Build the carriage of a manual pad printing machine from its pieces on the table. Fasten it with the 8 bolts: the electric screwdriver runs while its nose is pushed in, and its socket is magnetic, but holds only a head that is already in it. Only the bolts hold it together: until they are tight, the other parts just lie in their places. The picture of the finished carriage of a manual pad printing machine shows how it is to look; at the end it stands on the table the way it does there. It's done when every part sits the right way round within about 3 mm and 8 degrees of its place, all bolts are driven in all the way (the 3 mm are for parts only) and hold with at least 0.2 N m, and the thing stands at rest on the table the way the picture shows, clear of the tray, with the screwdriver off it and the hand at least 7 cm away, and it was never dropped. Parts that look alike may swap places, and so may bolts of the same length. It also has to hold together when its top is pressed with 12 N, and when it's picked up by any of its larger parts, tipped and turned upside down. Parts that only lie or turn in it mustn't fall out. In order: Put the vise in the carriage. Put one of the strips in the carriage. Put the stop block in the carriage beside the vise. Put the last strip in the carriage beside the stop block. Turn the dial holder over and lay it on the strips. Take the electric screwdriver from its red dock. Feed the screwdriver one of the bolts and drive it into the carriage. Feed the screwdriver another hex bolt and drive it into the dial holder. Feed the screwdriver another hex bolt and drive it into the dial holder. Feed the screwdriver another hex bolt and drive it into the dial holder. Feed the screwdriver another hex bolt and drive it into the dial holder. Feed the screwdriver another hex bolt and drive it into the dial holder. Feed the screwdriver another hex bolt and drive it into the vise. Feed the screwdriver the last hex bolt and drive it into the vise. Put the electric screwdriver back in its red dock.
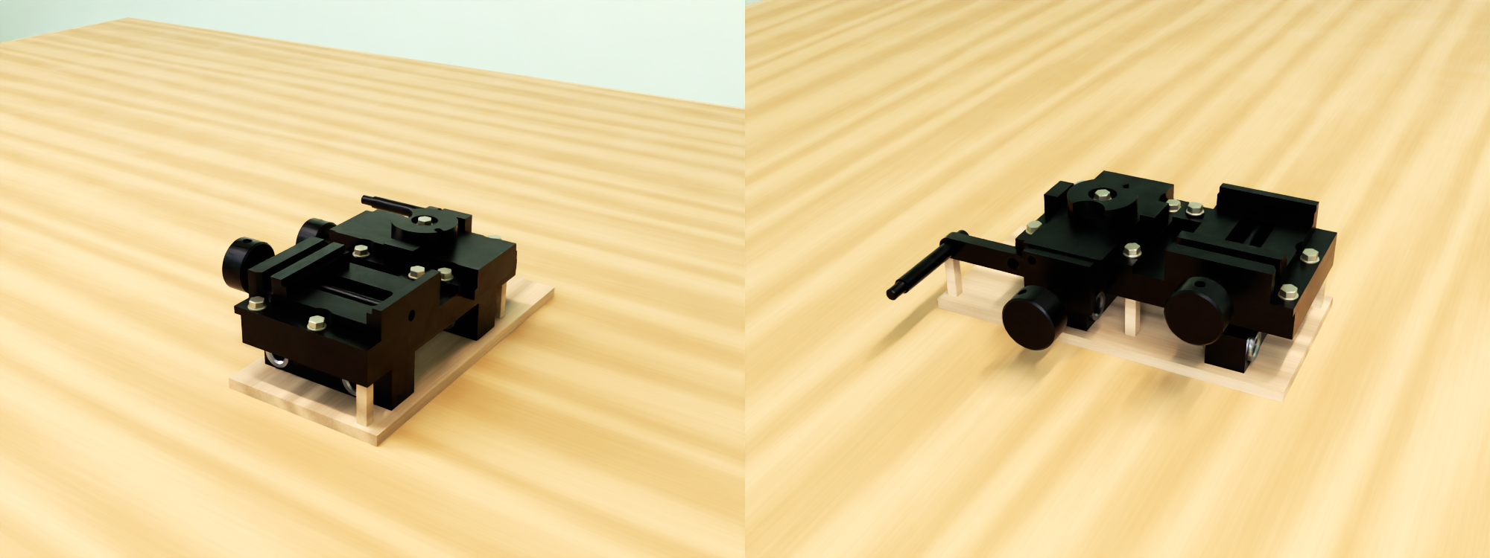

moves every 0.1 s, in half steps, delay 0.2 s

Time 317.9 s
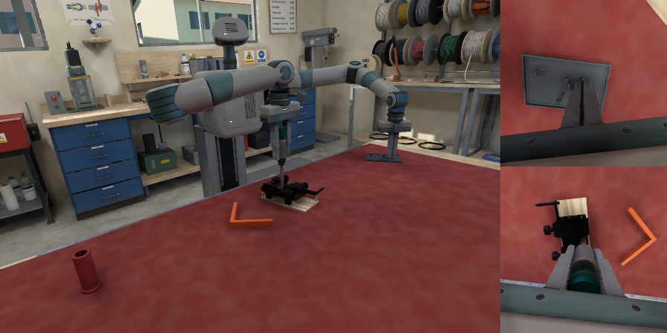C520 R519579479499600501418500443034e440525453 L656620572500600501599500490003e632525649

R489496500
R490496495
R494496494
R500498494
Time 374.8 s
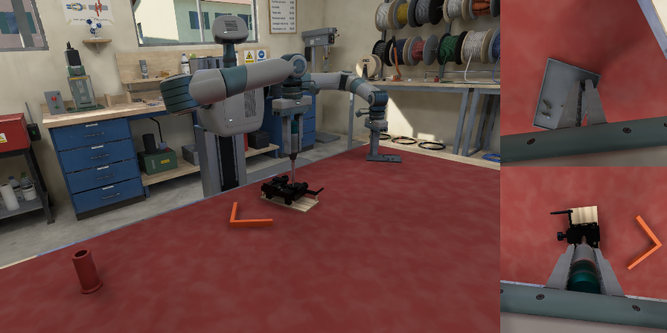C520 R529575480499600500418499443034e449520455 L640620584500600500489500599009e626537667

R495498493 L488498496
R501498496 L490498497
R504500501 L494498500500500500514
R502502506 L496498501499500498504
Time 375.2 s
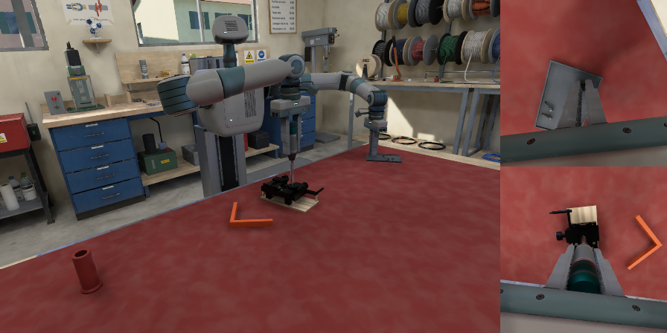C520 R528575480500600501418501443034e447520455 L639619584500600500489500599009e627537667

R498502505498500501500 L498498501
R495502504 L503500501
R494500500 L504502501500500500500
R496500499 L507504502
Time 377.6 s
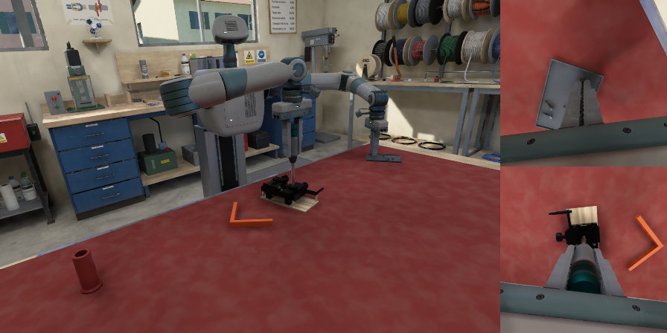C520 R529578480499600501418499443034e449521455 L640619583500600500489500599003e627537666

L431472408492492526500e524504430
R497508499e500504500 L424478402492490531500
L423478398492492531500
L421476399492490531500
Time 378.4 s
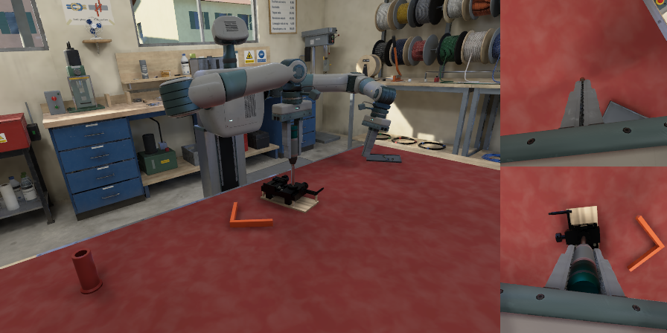C520 R529579480499600501418500443034e449522455 L617610554471595491480503598003e632538646

L418478398492490531500
R496506501 L422478396489490529500
L422476396489490529500
R496508501 L423478398489490529500
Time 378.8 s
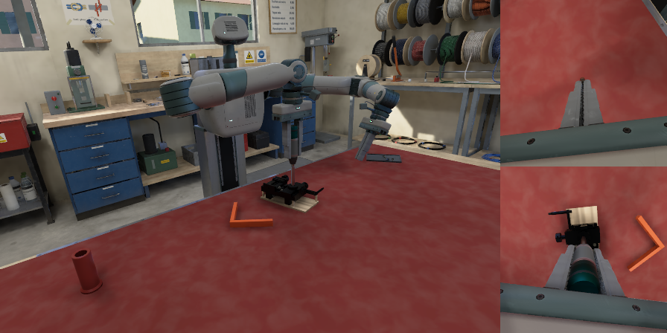C520 R529579480499600501418499443034e449522455 L604607537455588485474503596003e633541633

L423476398489490529500
L421478399489490529500
L423476398490490531500
L423476398492490531500
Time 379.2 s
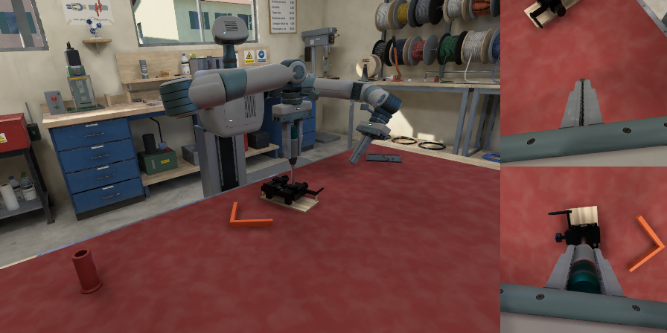C520 R529579480499600501418499443034e449522455 L591604520442578478468503595003e633546621

L425474399492490531500e481534424
R497506499 L427476403491492529500
L434478411490492525500
L447482430492492520500
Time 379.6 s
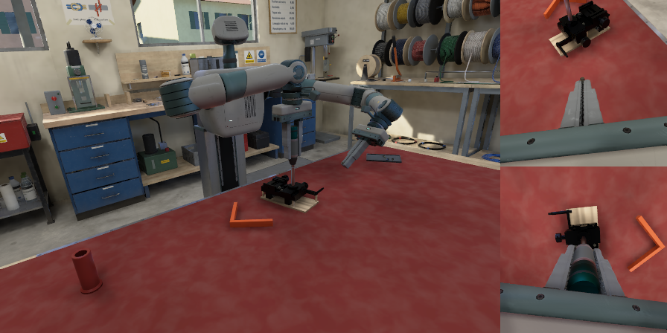C520 R529579480499600501418500443034e449522455 L579600503431566471462501593003e630552609

R496506501 L463488452495494515500
R496506501 L480492473
L490494489
R498506501
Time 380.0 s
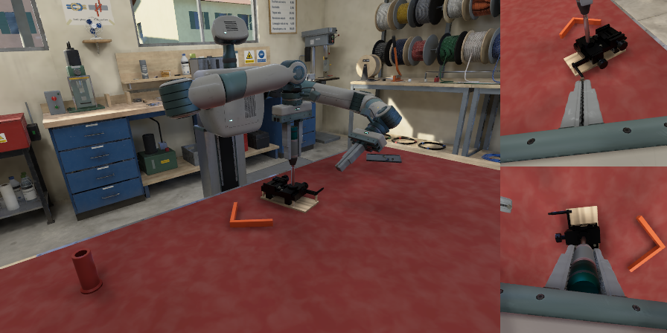C520 R529580480499600501418500443034e449522455 L570597491425556466459500591003e627557600

hold
R498506501
hold
R496506501
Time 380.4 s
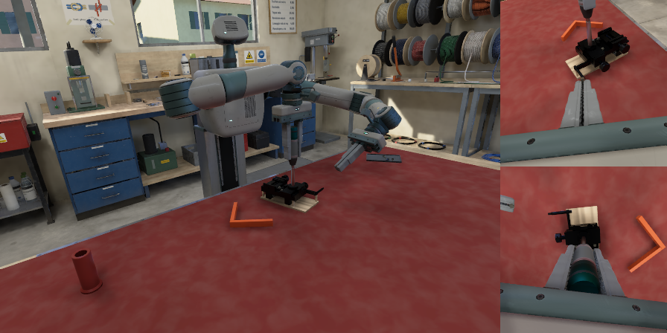C520 R529580480499600501418500443034e449522455 L570597490424556466459500591003e627557599

hold
R497506499
R497506499
hold
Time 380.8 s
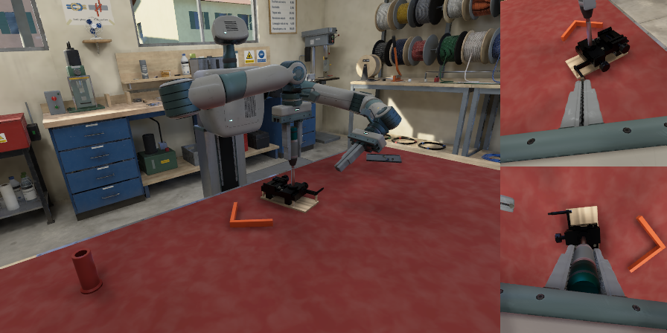C520 R529580480499600501418500443034e449522455 L570597490424556466459500591003e627557599

hold
hold
hold
hold
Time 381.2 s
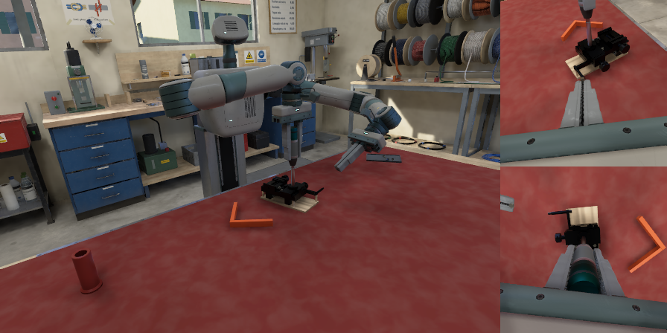C520 R529580480499600501418500443034e449522455 L570597490424556466459500591003e627557599

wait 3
R498502501
R496494501
R503480501501500497500
R513462502504500492500
R537446504507500483500
R568432507512500468500
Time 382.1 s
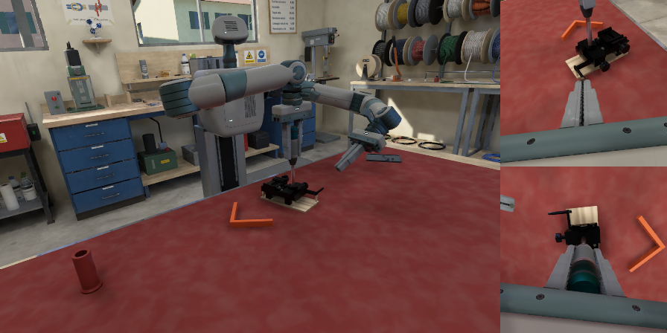C520 R529579480499600501418500443034e449522455 L570597490424556466459500591003e627557599

R589436511516500462500
R603438510520500456500
R605446509520500456500
R597462510517500460500
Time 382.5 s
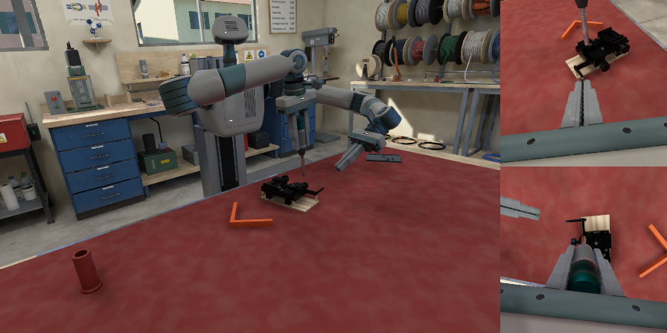C520 R538570480512599507419514443034e449521455 L570597490424556466459500591003e627557599

R578480510512500468500
R553500511508502480500
R528508507
R510508505
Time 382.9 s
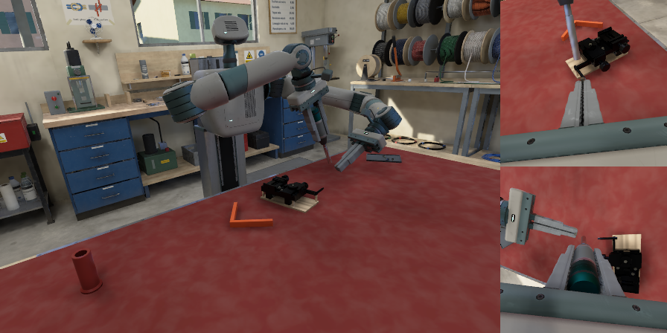C520 R555564482534593517425538446034e451525455 L570597490424556466459500591003e627557599

hold
hold
hold
hold
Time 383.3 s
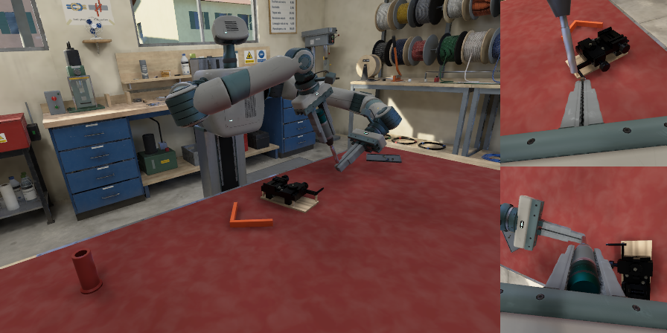C520 R559566482538591518426542447034e453528455 L570597490424556466459500591003e627557599

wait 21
R497498503
R496502508
R493506511
R495512515
R495514517
R498516513
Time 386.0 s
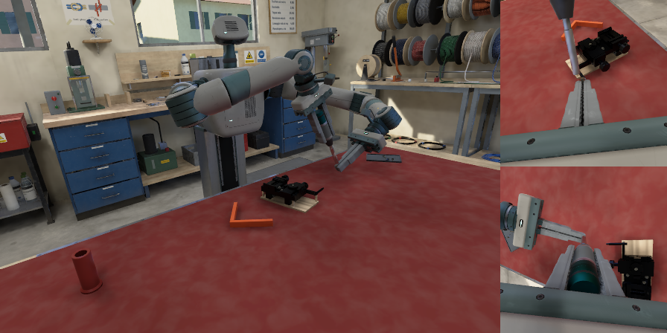C520 R558567483538591518426541447034e452528455 L570597490424556466459500591003e627557599

R499512509
R498508507
R496502508
R498500507
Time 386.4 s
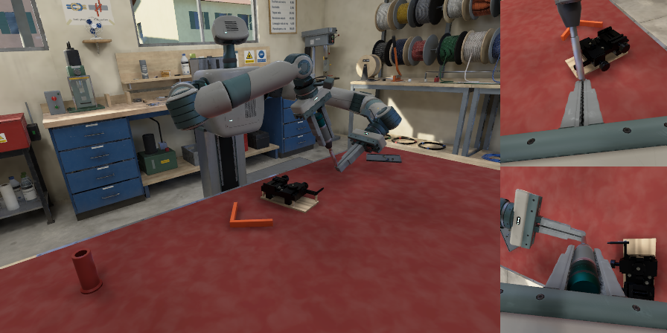C520 R558569485538591518426542447034e453530455 L570597490424556466459500591003e627557599

R501498504
R504498499
R503498497
R501500496
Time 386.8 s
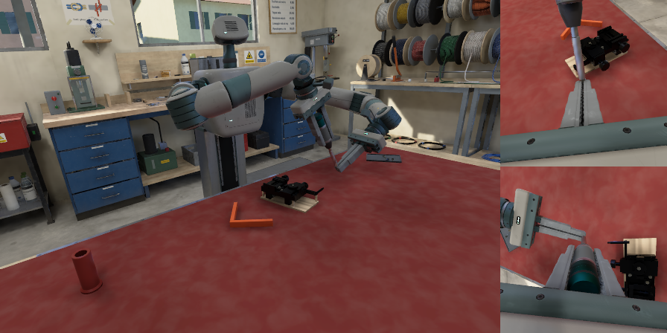C520 R558569486538591518426541447034e453530455 L570598491425556466459500591003e627557599

R496502495
R493502498
R491502503
R494500506e500494500
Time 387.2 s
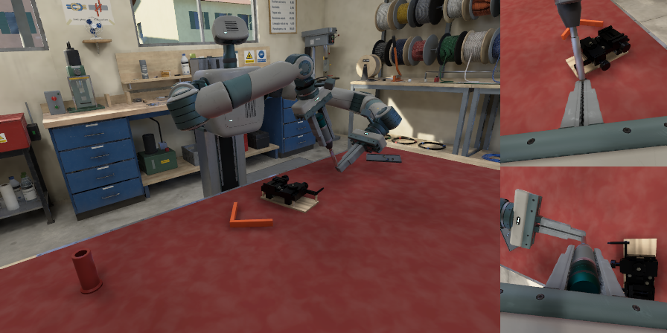C520 R559569485538591519426542447034e453530455 L570598490425556466458500591003e627557599

R496500508501506502500
R502498506512530509500
R505498502524558515500
R504498499535582519500
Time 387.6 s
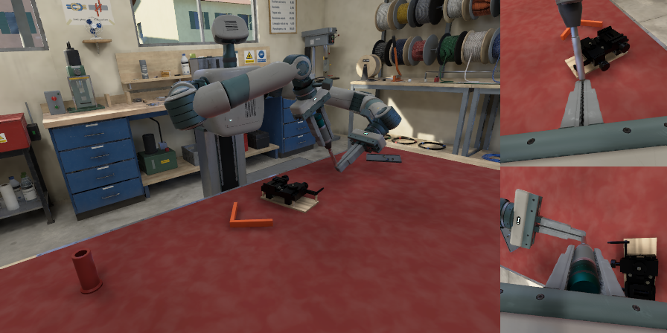C520 R558570485539590518425542449034e452530455 L570597491425556466459500591003e627557599

R501500497541594519500
R500502500543602519500
R499502503541604519500
R499500503542602521500
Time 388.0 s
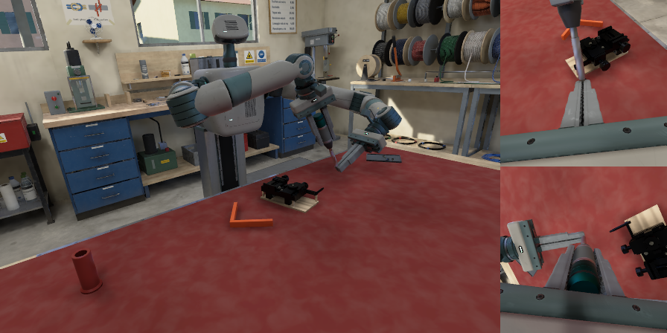C520 R559570485538591519408539496034e453528455 L570597490424556466459500591003e627557599

R501498502538592518500e503490501
R501498502526564514500
R501498502513534506500
hold
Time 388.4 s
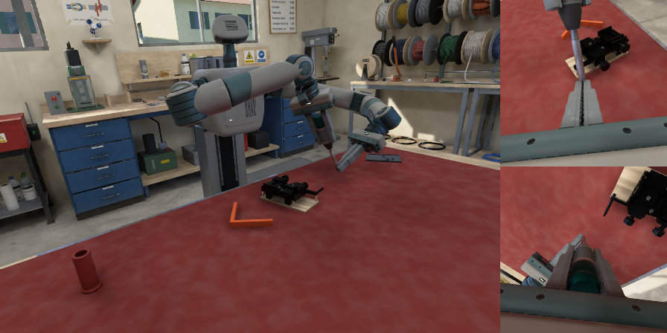C520 R559570485538591519419523554034e453528455 L570598490425556466459500591003e627557599

hold
hold
R498500501
hold
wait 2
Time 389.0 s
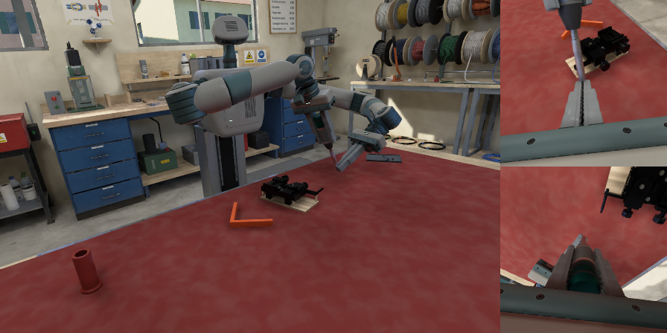C520 R559570486538591518424519562034e453526455 L570597490425556466459500591003e627557599

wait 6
L496496501498500501514
hold
R498496501500500500500 L498498501500500500500
R496488499 L506494504
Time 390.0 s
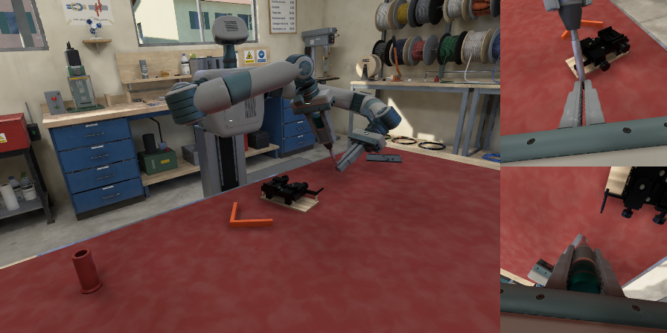C520 R559570485538591518424519562034e452527455 L570597490424556465459500591017e627557599

R491480499 L516488509
R482466496498496501500 L534482524511490502500
R472456493496488501500 L552480539525476504500
R468460493492476503500 L559486551543460506500e522454554
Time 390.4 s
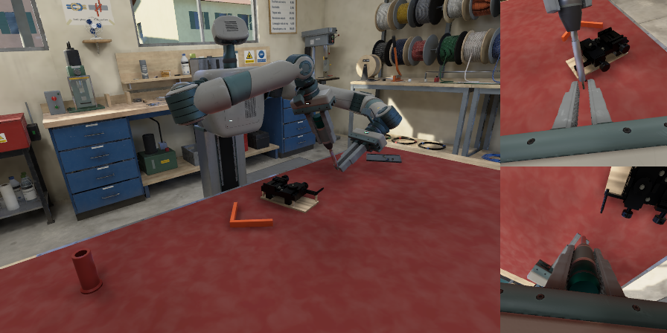C520 R559569485538591518424519562034e452526455 L570596491424556465459500591017e627557599

R468474494489466506500 L559496557557450509500
R471490498486458507500 L558506560564442511500
R473500497486456507500 L556512561568438512500
R473504495484454508500 L557512563568436512500
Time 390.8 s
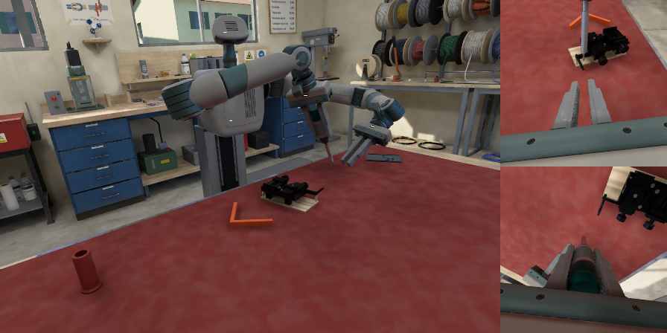C520 R555564484535592519419520555034e451523455 L578594496428559464446485583017e630551608

R471504496484454508500 L555512563568436512500
R471504496484454508500 L555512565566434512500e507452538
R473502495486454509500 L555510563564432513500
R473502495486454509500 L555510563564430511500
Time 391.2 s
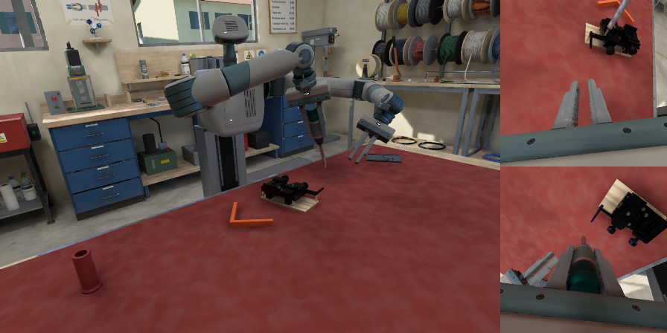C520 R550565483525595519406519528034e453522456 L590597508438570465422452541017e633542617

R473504495486454509500 L553512564561428510500
R473504495484454508500 L553510564558426509500
R473502495484454508500 L555508563556424508500
R473502495484454508500 L555508563553422506500
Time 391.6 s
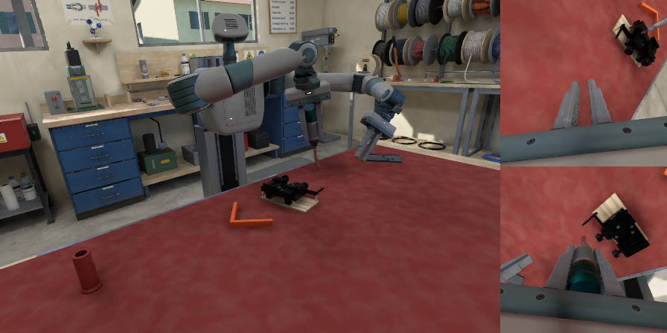C520 R546566482515598516401515500034e455520456 L599599518446579469420441488017e634535624

R475502494486454507500 L553510566553422504500
R474504492486454507500 L555510565550420503500e499470532
R474504492486454507500e510498505 L555508565548418504500
R476512494486458507500 L555508565546416503500e496474531
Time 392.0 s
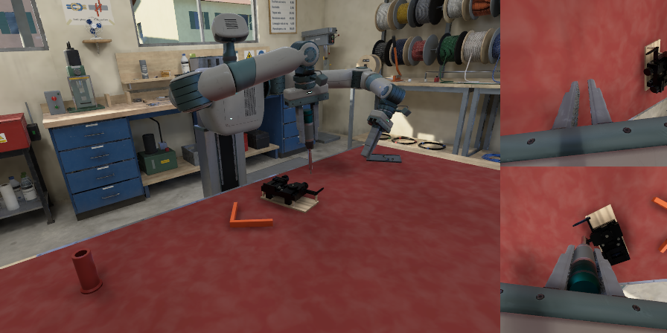C520 R542567481507599510404509473034e456518457 L609601529456586473439450438017e634530631

R479526495488462507500 L553510566543416501500
R483528495491472505500 L555508563540414500500
R489526498495484504500 L555508563538414499504
R493518498 L555508565535412498500
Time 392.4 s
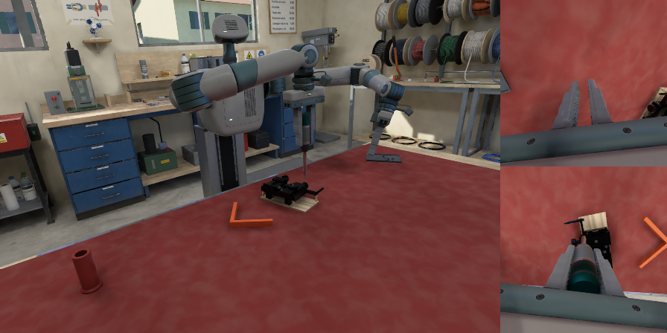C520 R539569480501600503414502449034e457519457 L619603539466592478478470407017e633526638

L555508565533412497500
L555508565530410495500
L555508565527410492500e493492532
Re503498501 L555508565524408491500
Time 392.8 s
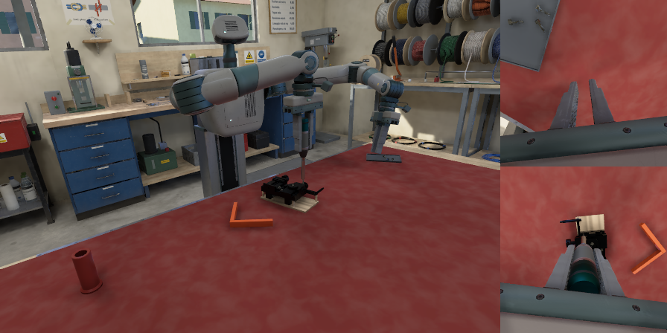C520 R537573480499600501418500443034e457521457 L627604549475595483521488403021e633525645

L555506565522408490500
L555506565522408490500
L553508566522410490504
L552514562522416490500
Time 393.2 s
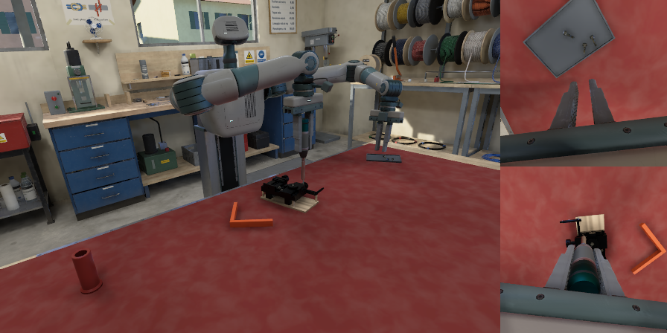C520 R538573480499600501418500443034e457521457 L638606561488599488572500431021e631523651

L546524556520424491500
L530534542514444493500
L515536524507468495500
L504526511
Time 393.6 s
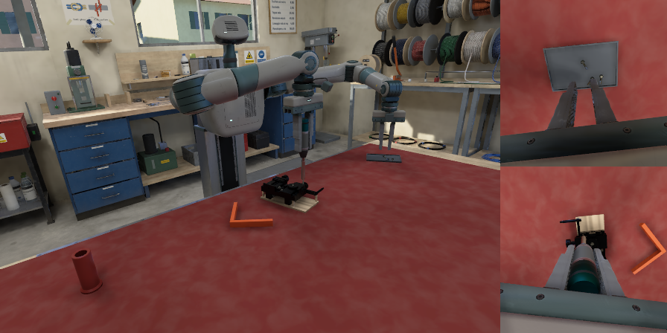C520 R538574480499600501418500443034e457520457 L648609571498600497596502474025e630524654

L499514503502496499503
L498502501
L498498501500500500494
hold
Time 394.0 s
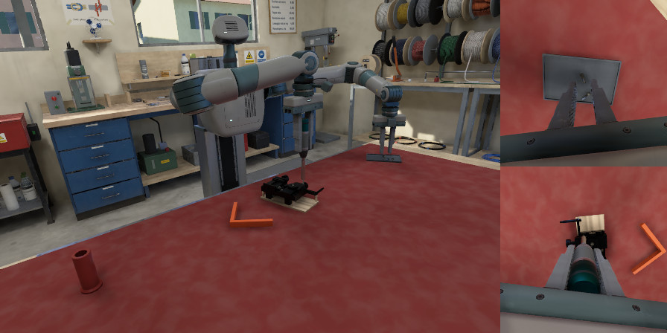C520 R538574480499600501418500443034e457520457 L650614574500600500599500488028e631525654

hold
hold
hold
hold
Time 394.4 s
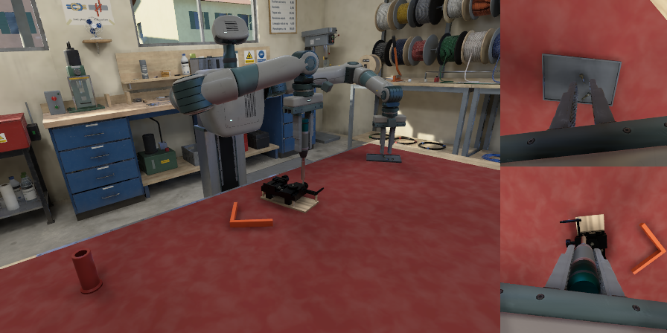C520 R538574480499600501418500443034e457520457 L650614574499600500599501488022e631525654

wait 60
L498498501500500500494
R496500501 L497502499
R498504501 L497512499500498500497
R498512501 L497520499
R498518501 L497526499
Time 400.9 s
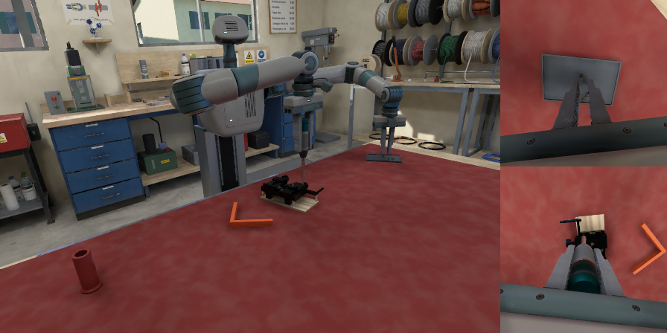C520 R537574480499600501418500443034e457520457 L650615574499600500599501488013e631525654

R496520501 L497524499499500498500
R496516499 L497520499
R497510499 L498514501
R501504496 L498506501500500500487
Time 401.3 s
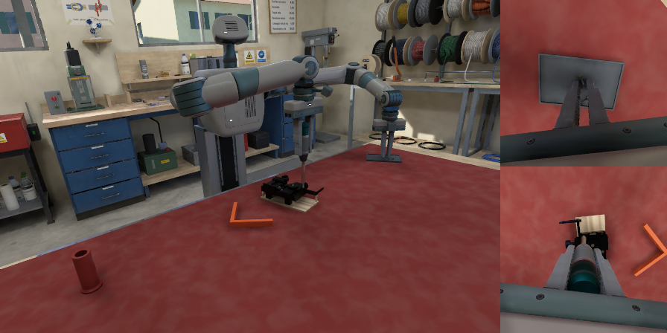C520 R538577480499600501418500443034e457522457 L650619574500600500599501489013e631527653

R502500499
R503498503
R500500506
R495500508
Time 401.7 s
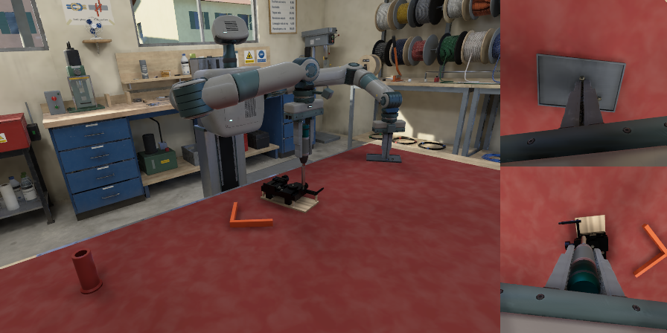C520 R538578479499600501418500443034e457523457 L650620574500600500599500489003e631527653

R491498505
R488496502
R490496497
R495496493
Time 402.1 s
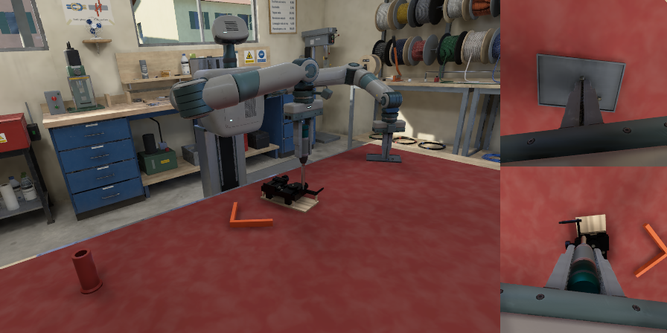C520 R537579480499600500418499443034e457524457 L650620574500600500599500489003e631527653

R499498492
R503498497
R503500501
R500502506
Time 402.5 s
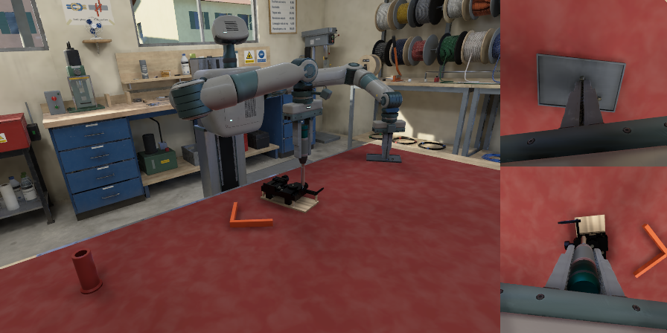C520 R537579479499600501418500443034e456524457 L650620574500600500599500489003e631527653

R496502506
R495502504
R494500500
R497500499
